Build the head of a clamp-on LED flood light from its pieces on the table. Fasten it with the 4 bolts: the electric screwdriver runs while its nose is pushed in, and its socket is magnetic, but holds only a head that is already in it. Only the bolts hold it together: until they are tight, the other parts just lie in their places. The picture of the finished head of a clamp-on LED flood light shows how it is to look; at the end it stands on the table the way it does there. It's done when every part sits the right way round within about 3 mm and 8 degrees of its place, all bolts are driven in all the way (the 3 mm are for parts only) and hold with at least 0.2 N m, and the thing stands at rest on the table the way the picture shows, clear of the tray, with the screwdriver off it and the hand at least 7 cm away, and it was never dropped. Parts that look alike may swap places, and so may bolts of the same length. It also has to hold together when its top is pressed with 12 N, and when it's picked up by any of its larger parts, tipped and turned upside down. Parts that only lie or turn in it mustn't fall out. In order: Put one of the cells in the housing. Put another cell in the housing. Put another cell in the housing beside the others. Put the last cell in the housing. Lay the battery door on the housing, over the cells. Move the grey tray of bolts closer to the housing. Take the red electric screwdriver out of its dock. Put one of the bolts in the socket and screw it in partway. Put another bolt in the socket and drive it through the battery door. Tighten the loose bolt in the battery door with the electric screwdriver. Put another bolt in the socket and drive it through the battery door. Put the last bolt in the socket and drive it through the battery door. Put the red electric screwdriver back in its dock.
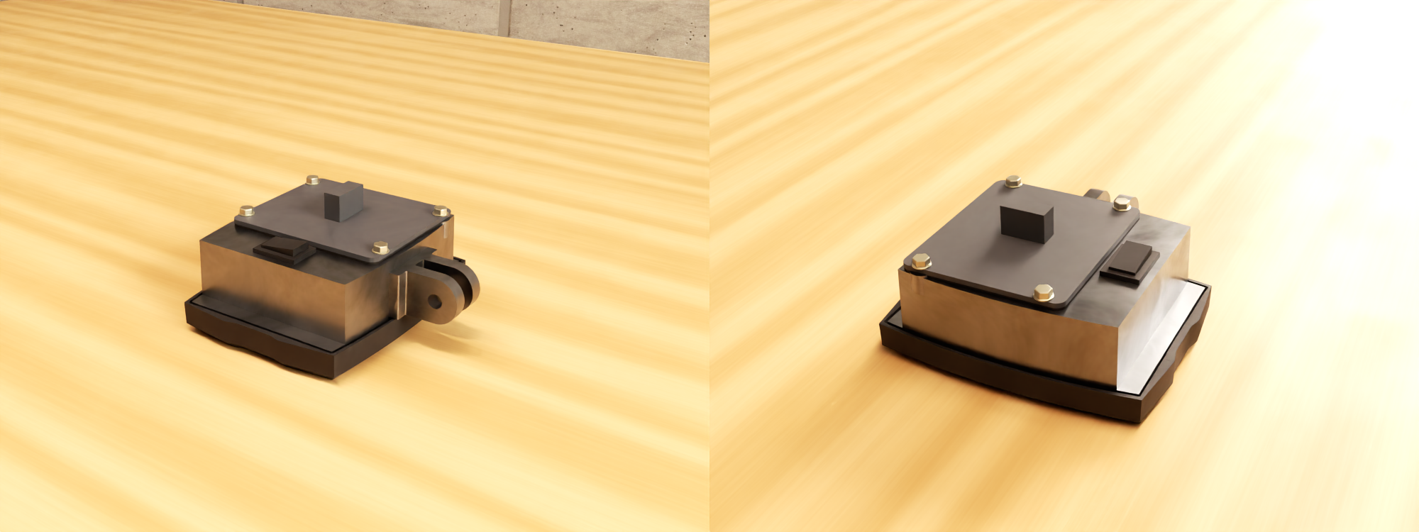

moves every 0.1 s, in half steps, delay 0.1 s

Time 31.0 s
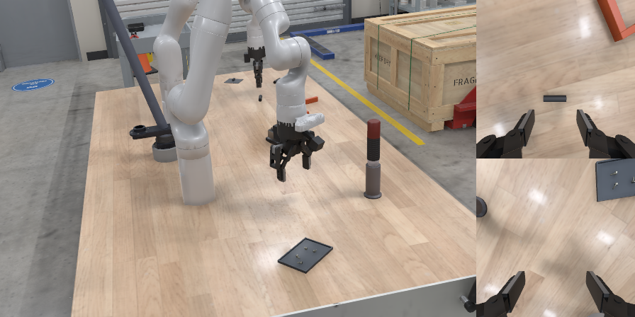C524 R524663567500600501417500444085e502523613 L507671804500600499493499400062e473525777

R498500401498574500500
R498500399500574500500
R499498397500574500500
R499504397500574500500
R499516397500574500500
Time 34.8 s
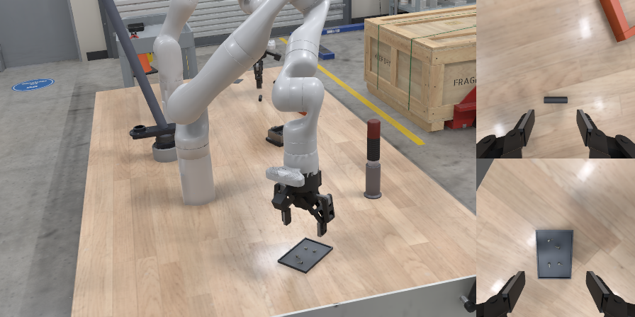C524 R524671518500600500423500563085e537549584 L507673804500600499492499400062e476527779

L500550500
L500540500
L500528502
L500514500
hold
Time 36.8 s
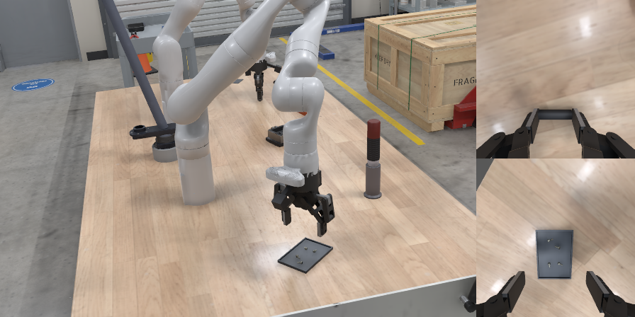C524 R524671518500600500423500563085e537549584 L507684804500600499492499400049e482532783

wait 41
L502496498
L501490496
L502478492502496500500
L502466484502490500500
L506452466500480498500
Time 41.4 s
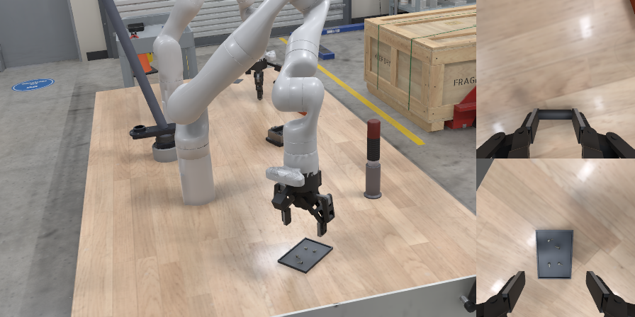C524 R524671518500600500423500563085e537549584 L507681803500600500494500400049e480530779

L505448450500470498500e472470426
L507452440502466498500
L506462438502466498500
L504470437500466498500e476484433
L506480438500466498500e485492429
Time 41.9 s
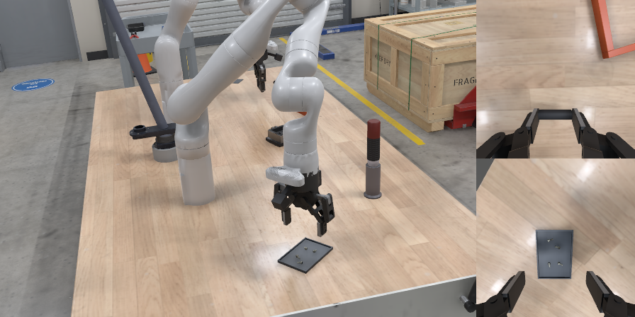C524 R524670518500600500423500563085e537549584 L509669789503600501523501403049e472523760

L508488436500464498500
L508494436500464498500
L506496438500464498500
L504498435501464496500
L504498435501464496500
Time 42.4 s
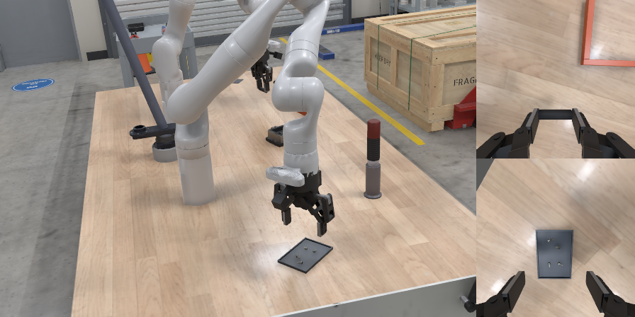C524 R524670518500600500423500563085e537549584 L511666772504600502554500416049e468522745

L506498436499464496500
L506498438498464498500e486506445
L506498438498464498500
L509500434499464496500
L507504434499462496500
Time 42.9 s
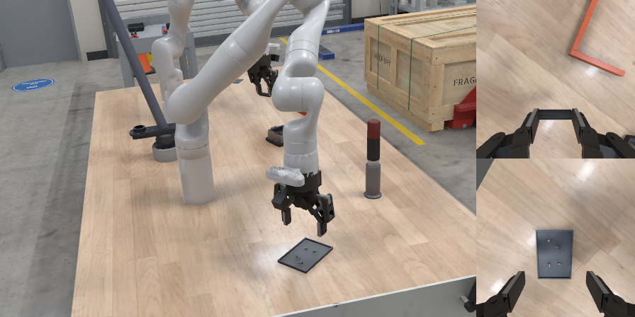C524 R524670518500600500423500563085e537549584 L512666756506600503577497436049e464523734

L507504432499462496500
L507500432499462496500
L507498432499464496500
L507496434499464496500
L511498433497462495500
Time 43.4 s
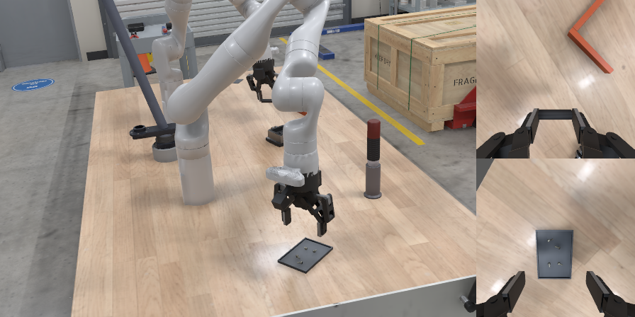C524 R524671518500600500423500563085e537549584 L514666738509599505594493467049e459526719

L512500431497460495500
L514502429497460495500e473538420
L512504421497454495500e461558393
L513504409495450493500e450578378
L511506406495450493500e444592378
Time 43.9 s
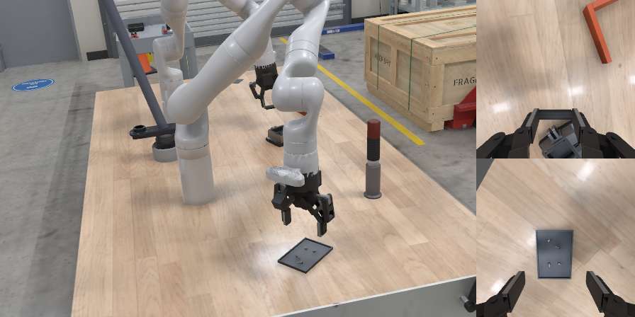C524 R524670518500600500423500563085e537549584 L518666716512599507599488510049e448539691

L506512411495450493500e447602390
L506516419495456495500e458592413
L508520428495462495500
L509520451497472495500
L506518475497486497500e500514492
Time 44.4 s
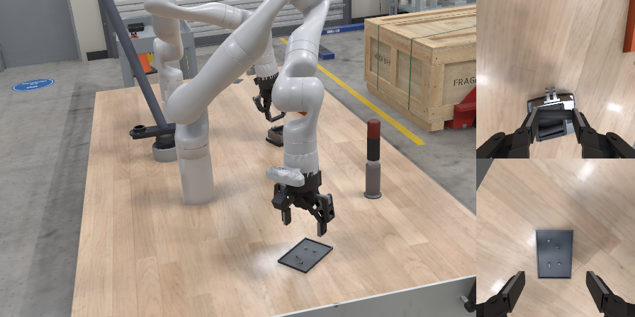C524 R524671518500600500423500563085e537549584 L520669695514599509585483549049e437561671

L502510490496494499500
L500502498498498500500
hold
hold
hold
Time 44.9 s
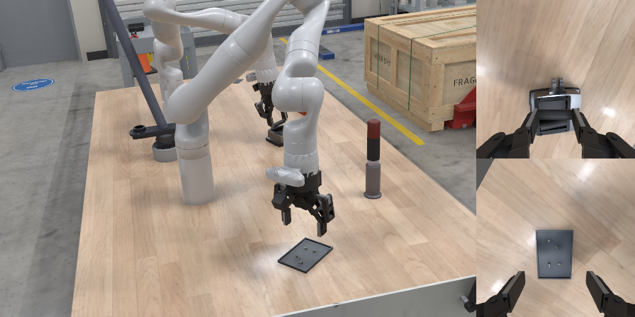C524 R524671518500600500423500563085e537549584 L521671692515599508583483553049e438560671

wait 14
L500502502
L497504503
L495510503500498500500
L496514501
L498514502
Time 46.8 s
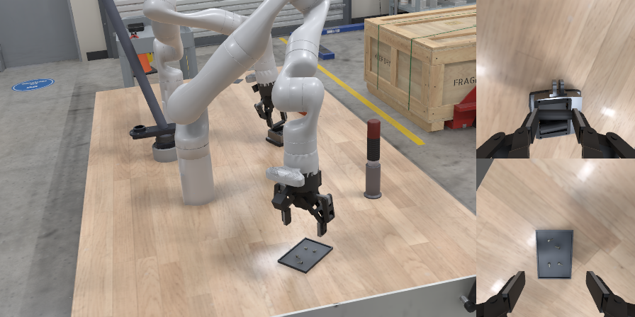C524 R524671518500600500423500563085e537549584 L520673693515599509583483554049e438561670

L500510502
L500506500
L498502500
L496502499500500502500
L498502500496500507500
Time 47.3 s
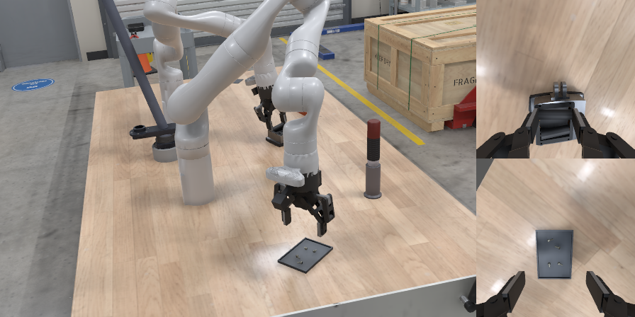C524 R524671518500600500423500563085e537549584 L520674693515599508583483554049e438562670

L498504502493500511500
L498506502491500514500
L498508502491500514500
L500506502490500516500
L500502500491500512500
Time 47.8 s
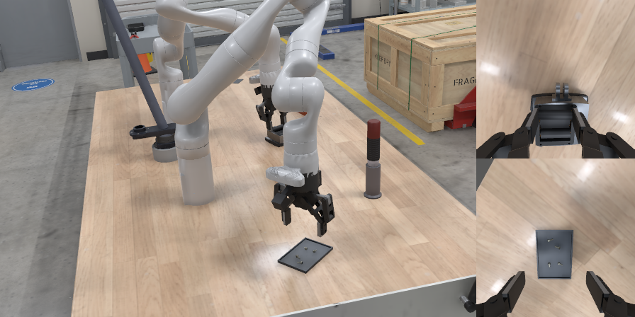C524 R524671518500600500423500563085e537549584 L519675693504600502584495554049e447560673

L498500500
hold
hold
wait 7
L500500500500500500515
L500500500500500500507
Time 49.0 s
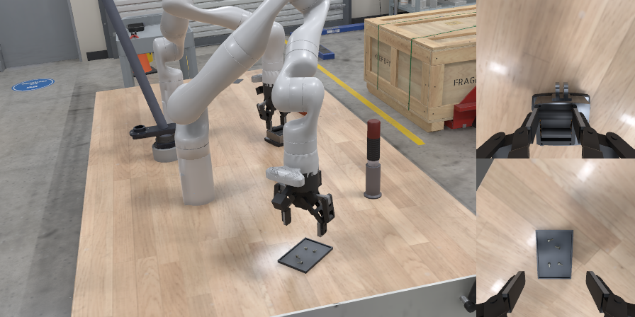C524 R524671518500600500423500563085e537549584 L519676693500600499584501554049e452559675

hold
hold
hold
L500498500
L500494500500500500506
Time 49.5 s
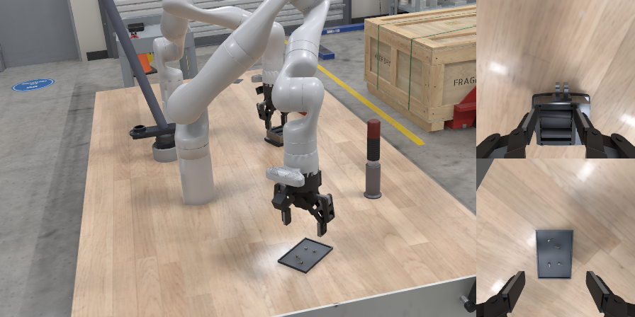C524 R524671518500600500423500563085e537549584 L519675693500600499584501554057e452559675

L502484500
L502478500
L502476500
L500482500
L500490498
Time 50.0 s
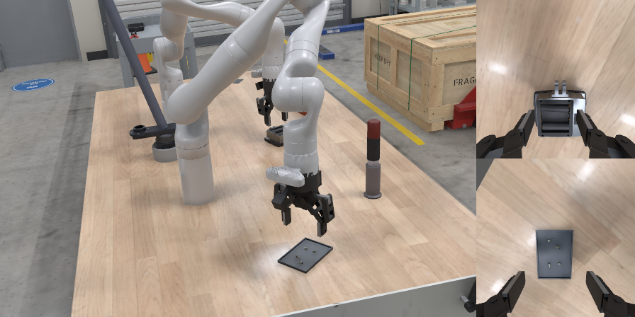C524 R524671518500600500423500563085e537549584 L519671693500600499584500554063e451556677

hold
L500500500
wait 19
L500500500500500500460
L500502500
L500506500
L500510502
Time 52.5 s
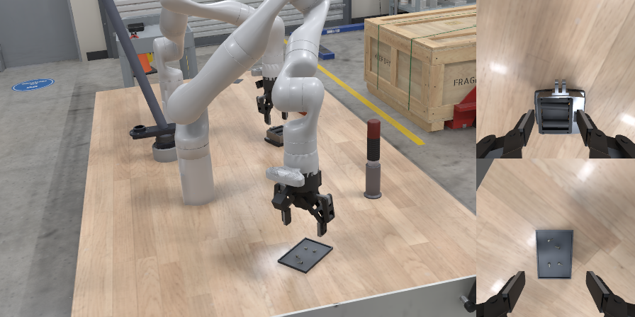C524 R524671518500600500423500563085e537549584 L519670693500600499584501554053e451556677

L501512504
L502510502
L500508500
hold
hold
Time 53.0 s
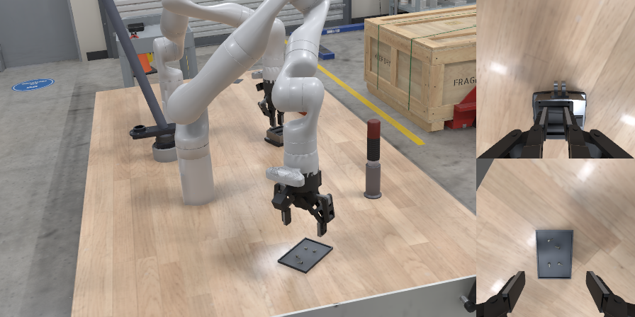C524 R524671518500600500423500563085e537549584 L520673694500600499584501554023e452557677

hold
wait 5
L500502500
L500504500
hold
L500504500
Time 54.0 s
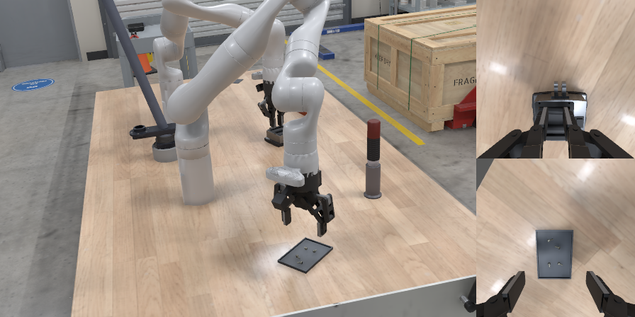C524 R524671518500600500423500563085e537549584 L520673694500600499584501554023e452557676

hold
L498504500
L498502500
L496502499
L497502497
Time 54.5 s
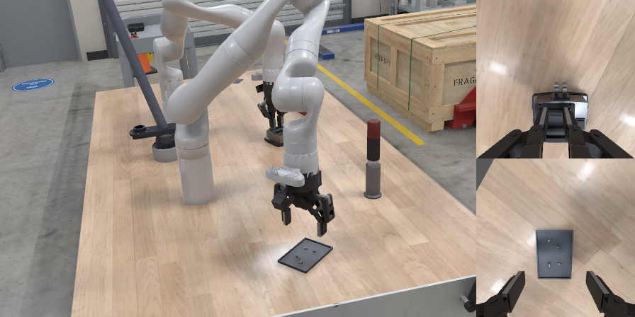C524 R524671518500600500423500563085e537549584 L519674693500600499584501554023e452557676

L498504498
L498504498
L498504500
L498502500
L498502500
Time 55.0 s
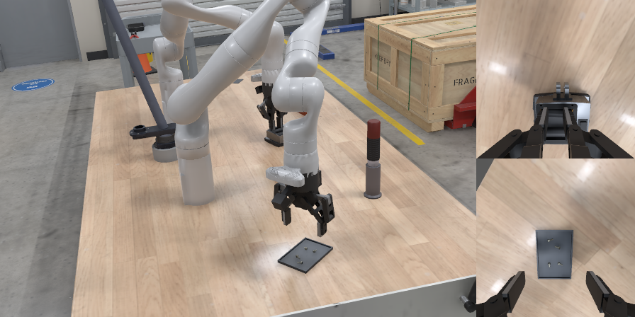C524 R524671518500600500423500563085e537549584 L519675693500600499584500554023e451558676

L498502500
hold
L498504500
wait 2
Le526438559
hold
L498504500500502500500
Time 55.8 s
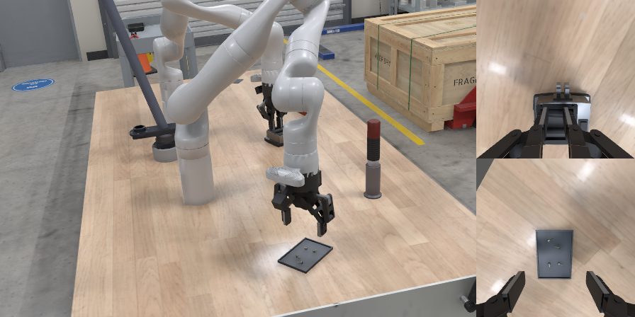C524 R524671518500600500423500563085e537549584 L519675693500600499584500555022e454551683

hold
L498500500500500500500
L498496500500500500539
L500484502
L505474503
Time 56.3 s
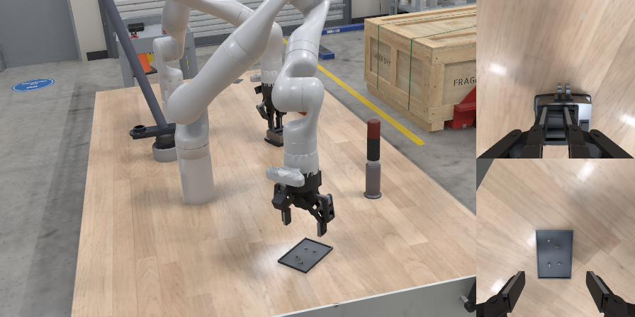C524 R524671518500600500423500563085e537549584 L518675693500600500584500554023e453549683

L508476502
L506484501
L504490501
hold
hold
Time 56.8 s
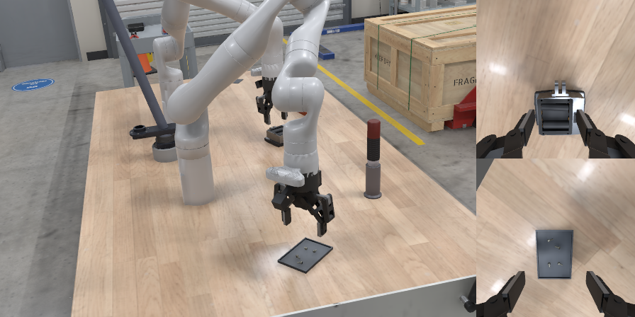C524 R524671518500600500423500563085e537549584 L519670694500600500584500554062e453547685

hold
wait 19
L500502500500500500460
L500504500
L500506500
L502508498
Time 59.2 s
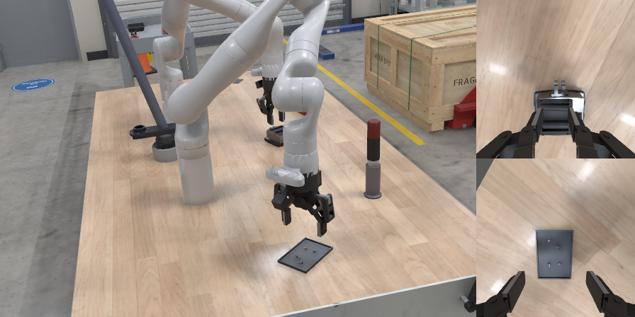C524 R524671518500600500423500563085e537549584 L519670694500600500584500554028e453548685

L502512498
L500512498
L500508500
L500504500
hold
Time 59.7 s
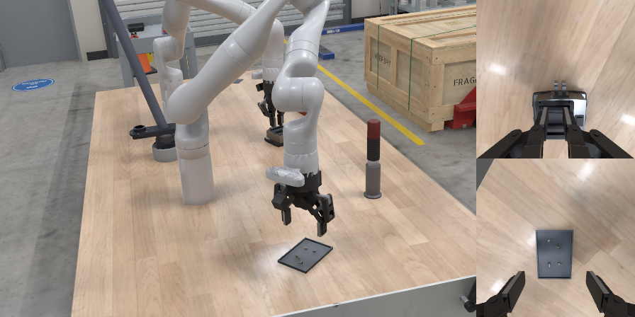C524 R524671518500600500423500563085e537549584 L520673693500600500584500554022e454549684

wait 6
L502502502
L502504502
L500504502
L498504500
L498504498
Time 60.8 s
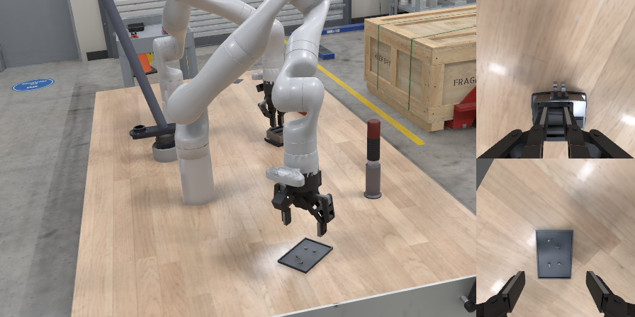C524 R524671518500600500423500563085e537549584 L520674694500600500584500554022e455549684

hold
L498502498
L498502500
L496504499
hold
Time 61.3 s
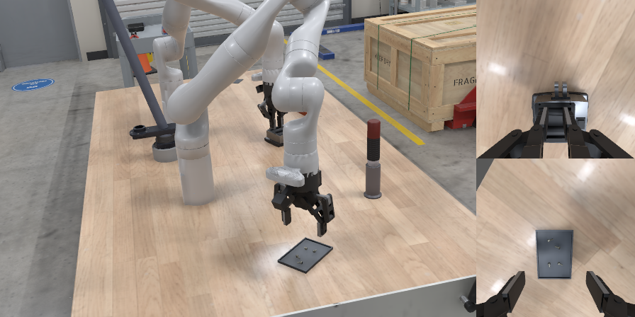C524 R524671518500600500423500563085e537549584 L519674693500600500584500554022e455550684

L498502498
L498502498
L498504498
L496504499
L496504499
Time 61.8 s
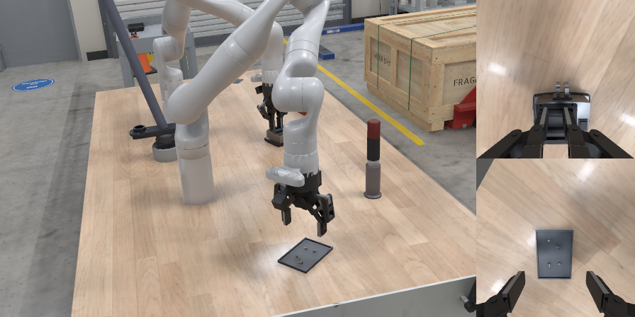C524 R524671518500600500423500563085e537549584 L519675693500600500584500554022e454550683

hold
hold
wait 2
Le525464545
hold
hold
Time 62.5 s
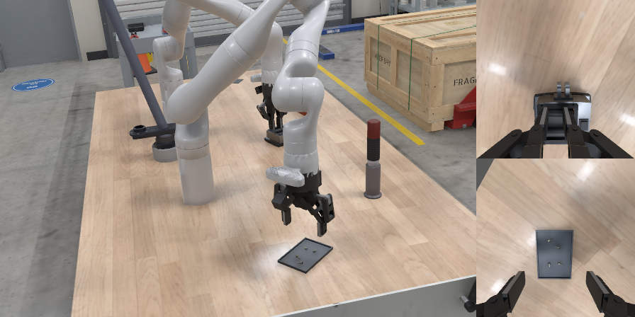C524 R524671518500600500423500563085e537549584 L519675693500600500584500554022e457545689

L498502500
L498500500
L500492502500500502540
L502480502500500502540
L507472504
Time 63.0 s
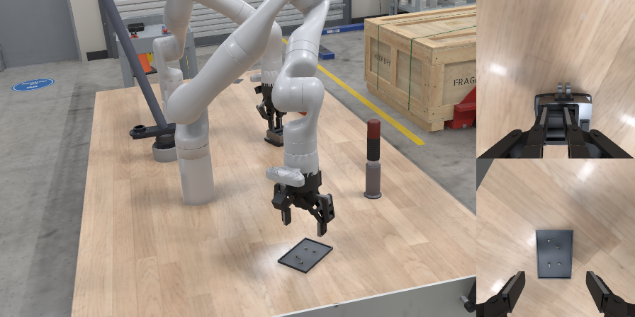C524 R524671518500600500423500563085e537549584 L518674693499600500584501554022e457544690

L505476505
L503484505
hold
hold
hold
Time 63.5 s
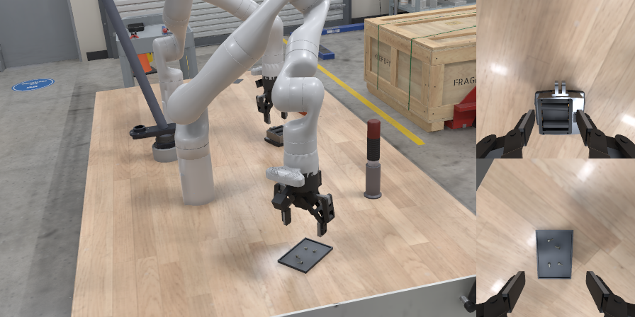C524 R524671518500600500423500563085e537549584 L519670694499600500584501554062e456543691

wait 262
L500500500500500500460
L500500500500500500460
L500500500500500500460
L500500500500500500460
L500500500500500500477
hold
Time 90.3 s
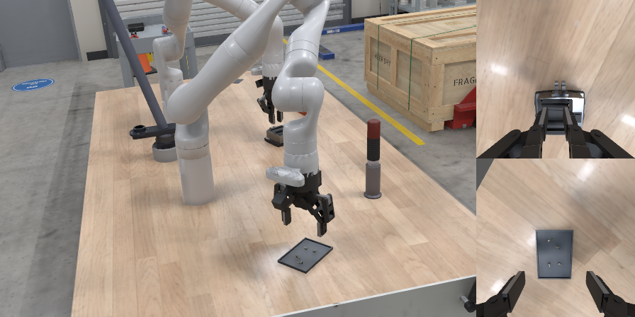C524 R524671518500600500423500563085e537549584 L519670694499600500584501554021e456543691

hold
hold
hold
L503502497
L506506491
L508512483500498500500
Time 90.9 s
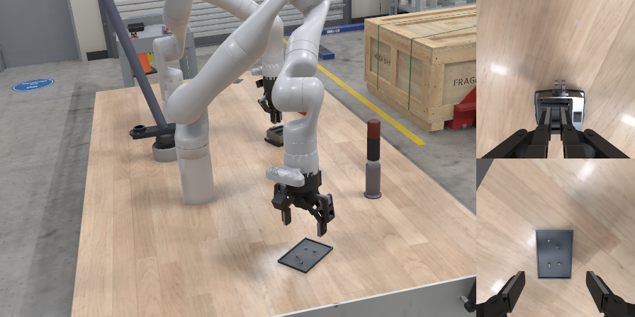C524 R524671518500600500423500563085e537549584 L520670693499600500584501554012e457543691

L509516479498498498500
L511516480
L512514482
L509512490
L503514497
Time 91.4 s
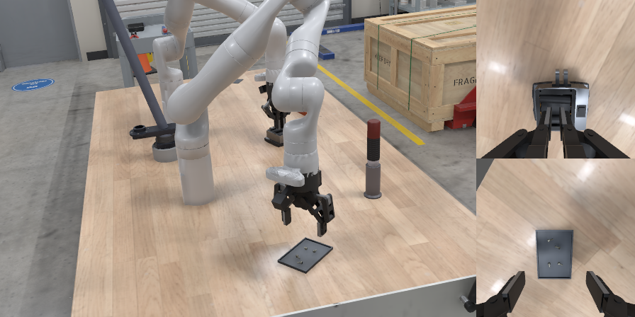C524 R524671518500600500423500563085e537549584 L522674688500600499584500555012e458547688

L498514502
L497510503
L497504505
L497502505
L497498503
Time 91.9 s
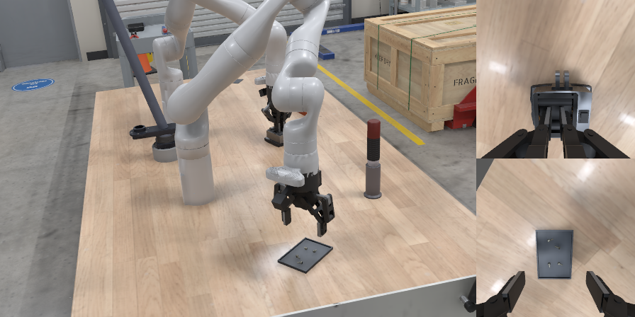C524 R524671518500600500423500563085e537549584 L522676689500600499584500555012e459548687

hold
L498500502
hold
hold
hold
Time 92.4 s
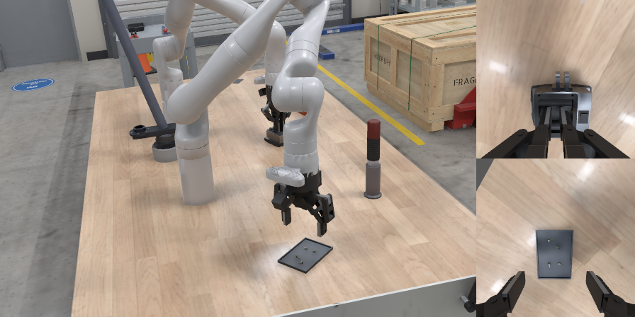C524 R524671518500600500423500563085e537549584 L521676689501600499584500555012e459547688

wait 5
L500500502
L500498502
L500488500
L500476498500498500540
L503470497500500500540
L504472501500500500540
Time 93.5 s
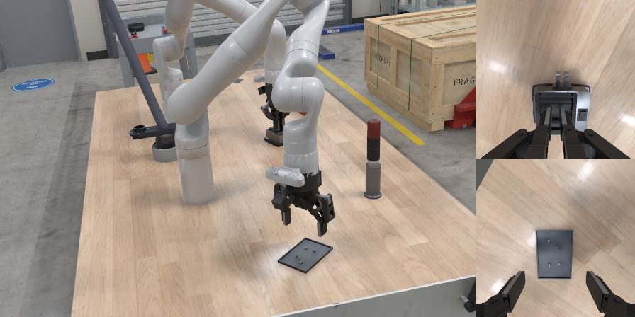C524 R524671518500600500423500563085e537549584 L521673690500600499583500555026e457545689

L504480501500500500525
hold
hold
hold
hold
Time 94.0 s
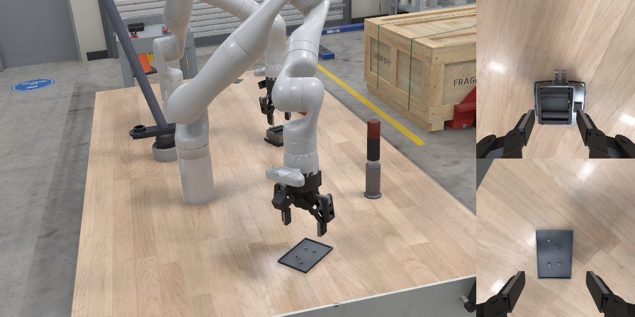C524 R524671518500600500423500563085e537549584 L522670690500600499583500555062e457544690

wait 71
L500498502
L500496508
L501490525500498500500
L502486544500496500500
L506482565500494500500
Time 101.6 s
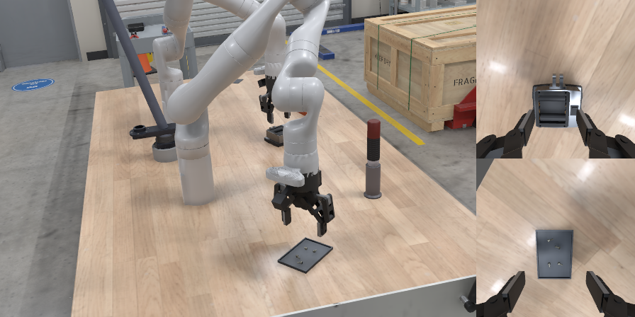C524 R524671518500600500423500563085e537549584 L522668695500600499583500556062e457542692

L506482581500494500500
L505484594500494500500e518478537
L502488599500494500500
L502494601500492500500
L505496604500492500500
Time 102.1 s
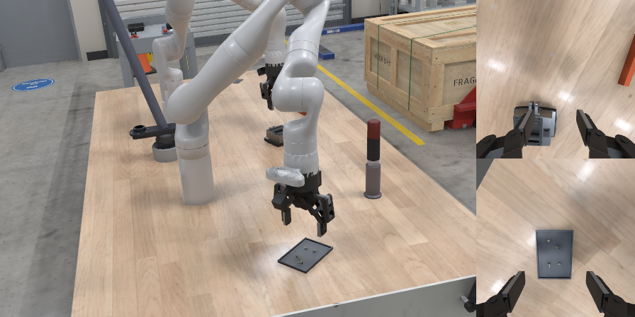C524 R524671518500600500423500563085e537549584 L523664717501600499580500560062e461537701

L505500606502492500500
L504502608502492500500
L503502603500492500500
L506500600500492500500
L506500600500494500500
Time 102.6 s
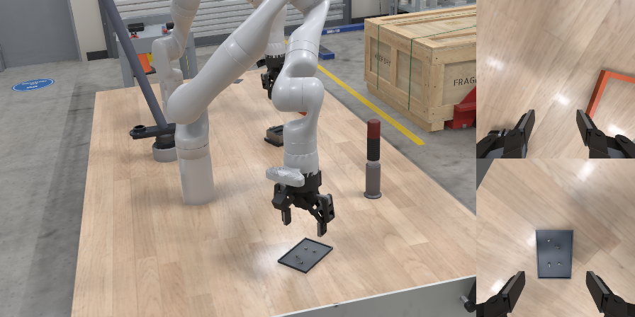C524 R524671518500600500423500563085e537549584 L525665747500600499575500567062e473534716

L506502602502494500500
L506500602502492500500e542508542
L508500598500492500500
L508496602500492500500
L503496603500492500500
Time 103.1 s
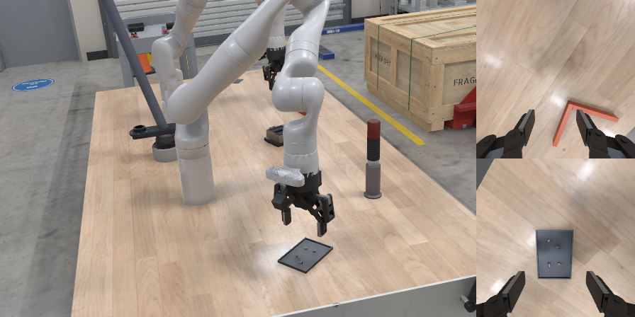C524 R524671518500600500423500563085e537549584 L526664774500600499570500571062e484535730

L504498601502492500500
L506500600502492500500
L508498600500494500500
L507496604500492498500
L503498603500492498500
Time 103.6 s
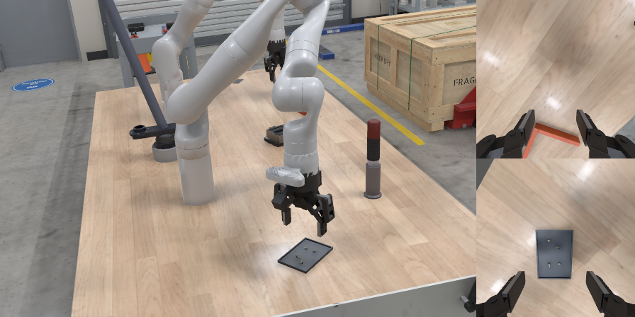C524 R524671518500600500423500563085e537549584 L528664802501600500565500576062e494539747

L500502600500492500500
L501502605500492500500e534528567
L503502603500494500500
L503500603500494500500
L502502601500492500500
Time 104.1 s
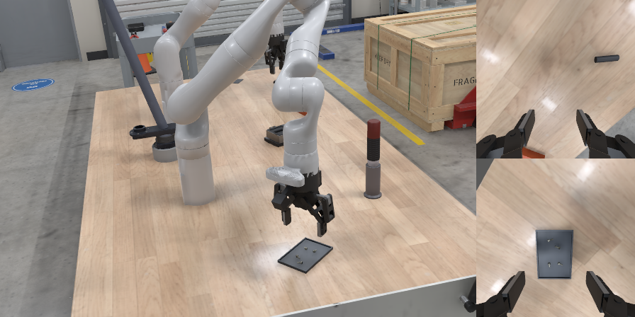C524 R524671518500600500423500563085e537549584 L529664830500600499560500580062e502546766

L500512598500492498500
L500518598500492498500
L502524591500494500500
L504524583500494500500
L502522564
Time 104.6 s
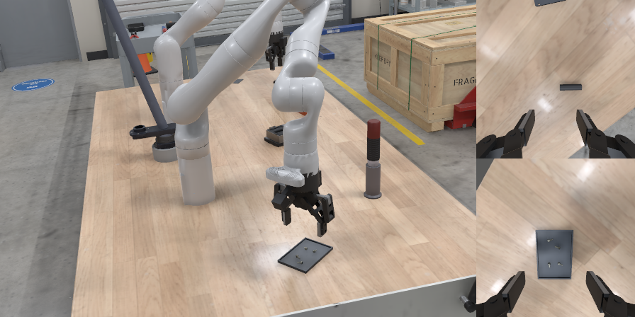C524 R524671518500600500423500563085e537549584 L529668852500600499555501583062e506555783

L500516545502496498500
L504508519
hold
hold
hold
